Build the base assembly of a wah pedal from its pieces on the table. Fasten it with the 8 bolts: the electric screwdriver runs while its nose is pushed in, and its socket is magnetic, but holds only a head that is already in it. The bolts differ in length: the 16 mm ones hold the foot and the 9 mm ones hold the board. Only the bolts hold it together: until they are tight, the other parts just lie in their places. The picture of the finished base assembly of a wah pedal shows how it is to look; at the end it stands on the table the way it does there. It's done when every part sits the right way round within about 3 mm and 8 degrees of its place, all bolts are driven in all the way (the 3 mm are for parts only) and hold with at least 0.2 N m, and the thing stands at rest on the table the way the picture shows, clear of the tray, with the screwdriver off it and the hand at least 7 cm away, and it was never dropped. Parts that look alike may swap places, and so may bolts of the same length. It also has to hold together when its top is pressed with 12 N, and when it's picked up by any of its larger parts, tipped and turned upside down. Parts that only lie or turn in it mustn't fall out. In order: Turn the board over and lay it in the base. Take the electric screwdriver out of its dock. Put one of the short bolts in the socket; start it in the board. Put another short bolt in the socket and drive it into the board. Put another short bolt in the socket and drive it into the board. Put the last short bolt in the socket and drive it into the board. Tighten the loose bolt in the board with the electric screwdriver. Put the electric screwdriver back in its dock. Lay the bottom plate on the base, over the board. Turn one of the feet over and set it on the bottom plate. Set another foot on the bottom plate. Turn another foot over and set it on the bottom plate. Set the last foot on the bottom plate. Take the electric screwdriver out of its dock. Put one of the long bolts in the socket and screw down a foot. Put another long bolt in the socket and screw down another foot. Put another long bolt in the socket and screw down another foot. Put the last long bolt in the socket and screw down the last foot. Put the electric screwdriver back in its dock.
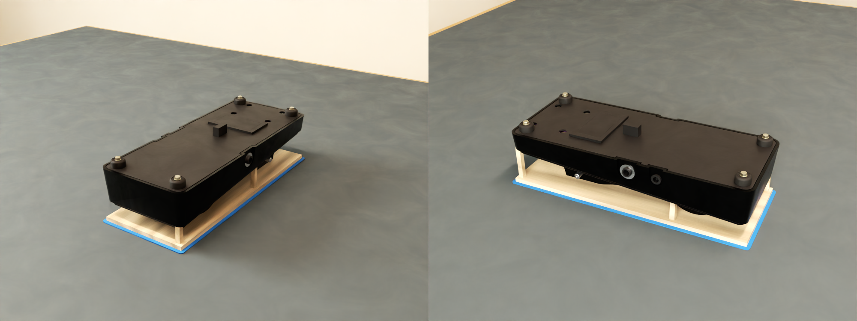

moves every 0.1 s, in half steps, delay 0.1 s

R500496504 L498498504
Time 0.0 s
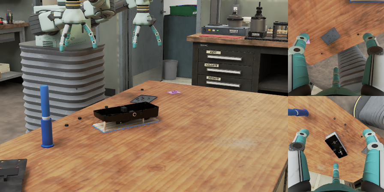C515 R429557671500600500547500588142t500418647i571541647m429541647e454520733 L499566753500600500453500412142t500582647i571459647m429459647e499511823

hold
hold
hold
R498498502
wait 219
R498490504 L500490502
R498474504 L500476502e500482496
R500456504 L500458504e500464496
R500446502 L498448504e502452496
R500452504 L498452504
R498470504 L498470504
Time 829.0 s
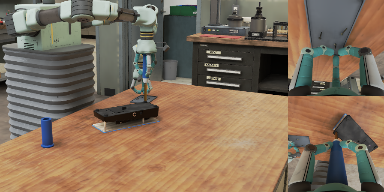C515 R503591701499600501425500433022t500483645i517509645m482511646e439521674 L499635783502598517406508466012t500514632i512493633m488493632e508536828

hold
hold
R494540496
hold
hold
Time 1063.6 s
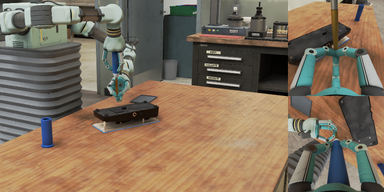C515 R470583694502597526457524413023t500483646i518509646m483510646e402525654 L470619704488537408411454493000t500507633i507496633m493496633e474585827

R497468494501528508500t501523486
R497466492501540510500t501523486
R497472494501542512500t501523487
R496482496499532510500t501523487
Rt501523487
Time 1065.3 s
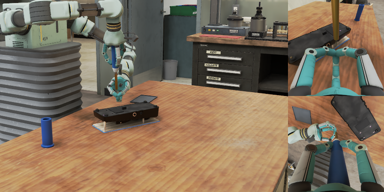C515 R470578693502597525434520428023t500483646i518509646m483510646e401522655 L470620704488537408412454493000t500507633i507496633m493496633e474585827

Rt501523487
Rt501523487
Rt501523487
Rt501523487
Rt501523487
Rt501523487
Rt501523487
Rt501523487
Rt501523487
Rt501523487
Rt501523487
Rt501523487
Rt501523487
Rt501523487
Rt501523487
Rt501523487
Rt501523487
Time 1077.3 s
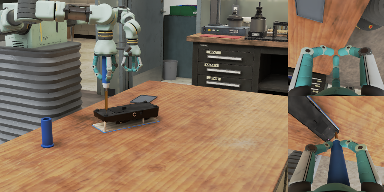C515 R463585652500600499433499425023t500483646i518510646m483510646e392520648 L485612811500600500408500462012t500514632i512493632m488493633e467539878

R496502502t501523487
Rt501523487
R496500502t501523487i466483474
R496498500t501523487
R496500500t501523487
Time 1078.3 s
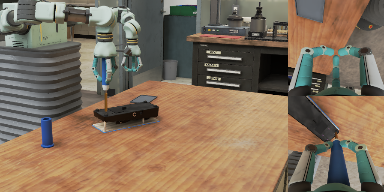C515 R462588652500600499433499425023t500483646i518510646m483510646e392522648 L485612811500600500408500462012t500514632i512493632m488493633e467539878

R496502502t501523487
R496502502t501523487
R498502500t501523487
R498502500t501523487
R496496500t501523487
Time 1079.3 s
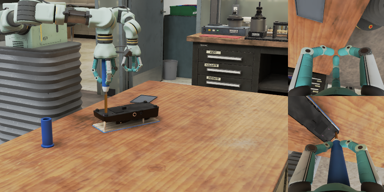C515 R462589652500600499433499425023t500483646i518510646m483510646e392522648 L485612811500600500408500462012t500514632i512493632m488493633e468539878

Rt501523487
Rt501523487
Rt501523487
Rt501523487
Rt501523487
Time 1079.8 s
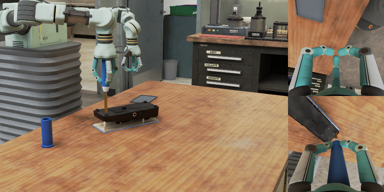C515 R462589652500600499433499425023t500483646i518510646m483510646e392522648 L485612811500600500408500462012t500514632i512493632m488493633e468539878

Rt501523487m534483474
Rt501523487
Rt501523487
Rt501523487
Rt501523487
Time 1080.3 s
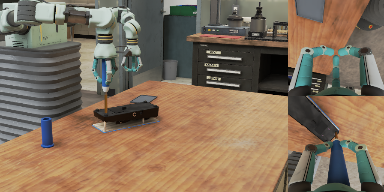C515 R462589652500600499433499425023t500483646i518510646m483510646e392522648 L485612811500600500408500462012t500514632i512493632m488493633e468539878

Rt501523487
Rt501523487
Rt501523487
Rt501523487
Rt501523487
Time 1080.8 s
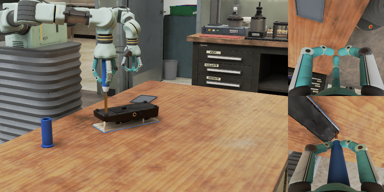C515 R462589652500600499433499425023t500483646i518510646m483510646e392522648 L485612811500600500408500462012t500514632i512493632m488493633e468539878

Rt501523487
Rt501523487
Rt501523487
Rt501523487
Rt501523487
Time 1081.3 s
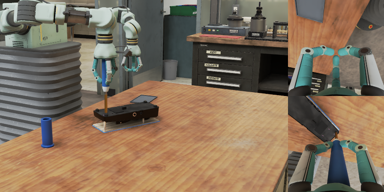C515 R462589652500600499433499425023t500483646i518510646m483510646e392522648 L485612811500600500408500462012t500514632i512493632m488493633e468539878

Rt501523487
Rt501523487
Rt501523487
Rt501523487
Rt501523487
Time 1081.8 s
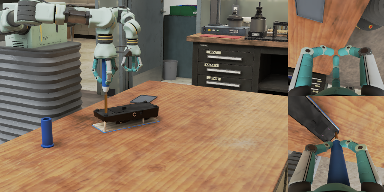C515 R462589652500600499433499425023t500483646i518510646m483510646e392522648 L485612811500600500408500462012t500514632i512493632m488493633e468539878

Rt501523487
Rt501523487
Rt501523487
Rt501523487
Rt501523487
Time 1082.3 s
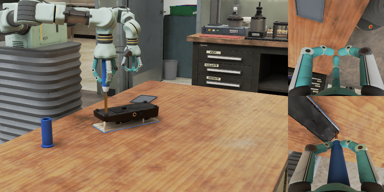C515 R462589652500600499433499425023t500483646i518510646m483510646e392522648 L485612811500600500408500462012t500514632i512493632m488493633e468539878

Rt501523487
Rt501523487
Rt501523487
Rt501523487
Rt501523487
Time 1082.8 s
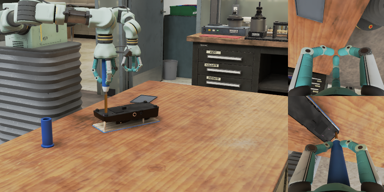C515 R462589652500600499433499425023t500483646i518510646m483510646e392522648 L485612811500600500408500462012t500514632i512493632m488493633e468539878

Rt501523487
Rt501523487
Rt501523487
Rt501523487
Rt501523487
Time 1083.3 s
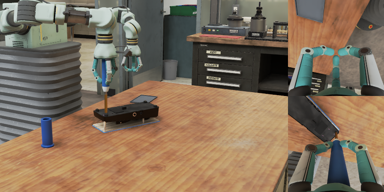C515 R462589652500600499433499425023t500483646i518510646m483510646e392522648 L485612811500600500408500462012t500514632i512493632m488493633e468539878

Rt501523487
Rt501523487
Rt501523487
Rt501523487
Rt501523487
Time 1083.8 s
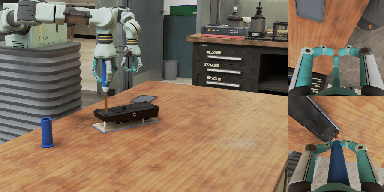C515 R462589652500600499433499425023t500483646i518510646m483510646e392522648 L485612811500600500408500462012t500514632i512493632m488493633e468539878

Rt501523487
Rt501523487
Rt501523487
Rt501523487
Rt501523487
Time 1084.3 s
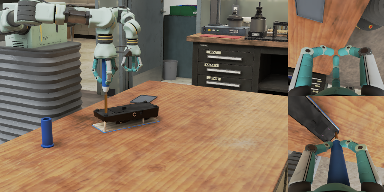C515 R462589652500600499433499425023t500483646i518510646m483510646e392522648 L485612811500600500408500462012t500514632i512493632m488493633e468539878

Rt501523487
Rt501523487
Rt501523487
Rt501523487
Rt501523487
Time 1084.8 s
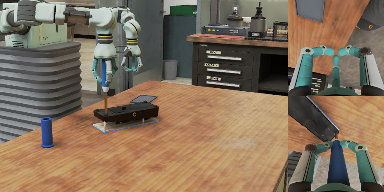C515 R462589652500600499433499425023t500483646i518510646m483510646e392522648 L485612811500600500408500462012t500514632i512493632m488493633e468539878

R498496500500500500500t501523487
R498498500t501523487
R498498502t501523487
Rt501523487
Rt501523487
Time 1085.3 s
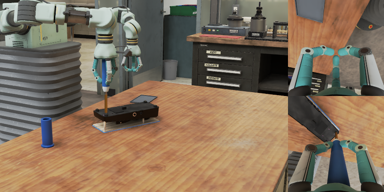C515 R462589652500600499433499425023t500483646i518510646m483510646e392522648 L485612811500600500408500462012t500514632i512493632m488493633e468539878

R496498502t501522487
R494498499t501522487
R494498498t501522487
R496498496t501523487
R500498498t501523487
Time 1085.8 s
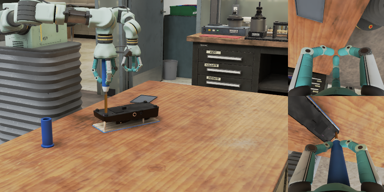C515 R462589652500600499433499425023t500483646i518509646m483510646e391522648 L485612811500600500408500462012t500514632i512493632m488493633e468539878

R500498500500500502500t501523487
Rt501523487
R498496502t501523487
R496496502t501523487
Rt501523487
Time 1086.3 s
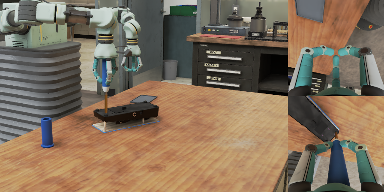C515 R463589652499600499433499425023t500483646i518509646m483510646e392522648 L485612811500600500408500462012t500514632i512493632m488493633e468539878

Rt501523487
Rt501523487
Rt501523487
Rt501523487
Rt501523487
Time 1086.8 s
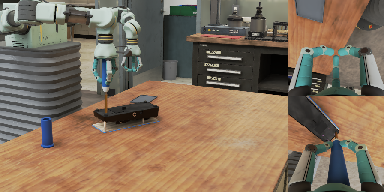C515 R462589652499600499433499425023t500483646i518509646m483510646e392522648 L485612811500600500408500462012t500514632i512493632m488493633e468539878

Rt501523487
Rt501523487
Rt501523487
Rt501523487
Rt501523487
